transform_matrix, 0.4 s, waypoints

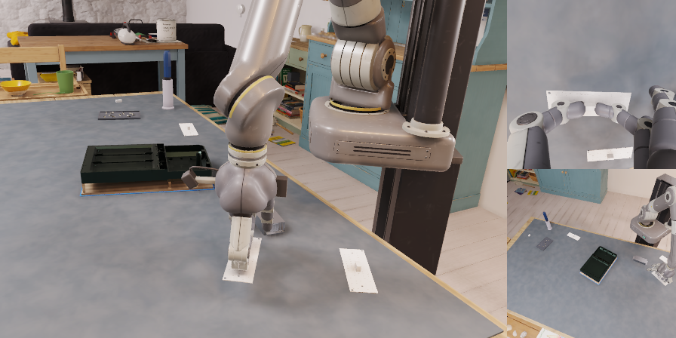R 268 399 53, 0 -6 -100, -1 -100 6, 14, tips 0 -22 157, 30 104 172, 0 15 160, -30 104 172. Base. Camera 199 1090 490, 8 -92 -37, -99 -10 5
matrix: 1.000 -0.014 -0.004 0.268 -0.014 -0.998 -0.059 0.399 -0.003 0.059 -0.998 0.053; gripper: 0.014; thumb: 0.000 -0.022 0.157; index: 0.030 0.104 0.172; middle: 0.000 0.015 0.160; ring: -0.030 0.104 0.172
base: 0.000 0.000 0.000

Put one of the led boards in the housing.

matrix: 0.907 -0.420 -0.027 0.383 -0.421 -0.905 -0.063 0.282 0.002 0.069 -0.998 0.071; gripper: 0.000; thumb: 0.000 -0.019 0.156; middle: 0.000 0.011 0.159; ring: -0.030 0.105 0.171
